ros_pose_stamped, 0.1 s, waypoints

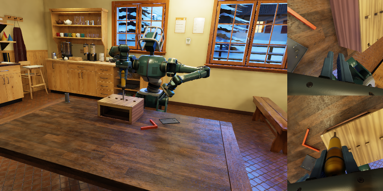R 566 -56 1125, 0 2 -100, -21 -98 -1, 31. L 406 194 956, -7 -62 -78, -44 -68 58, 10. Base. Camera 1799 502 1369, -92 -29 -27, -32 95 5
right_pose: {position: {x: 0.5662, y: -0.0555, z: 1.1248}, orientation: {x: -0.994, y: 0.106, z: 0.003, w: 0.008}}
right_gripper: {position: 0.0308}
left_pose: {position: {x: 0.4058, y: 0.1936, z: 0.9563}, orientation: {x: 0.917, y: -0.228, z: 0.042, w: 0.326}}
left_gripper: {position: 0.0102}
base: {forward: 0.0000, left: 0.0000, turn_left: 0.000}

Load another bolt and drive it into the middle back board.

right_pose: {position: {x: 0.5686, y: -0.0561, z: 1.1180}, orientation: {x: -0.994, y: 0.105, z: 0.000, w: 0.001}}
right_gripper: {position: 0.0003}
left_pose: {position: {x: 0.3956, y: 0.2163, z: 0.9446}, orientation: {x: 0.957, y: -0.047, z: -0.013, w: 0.287}}
base: {forward: -0.0001, left: 0.0003, turn_left: 0.000}
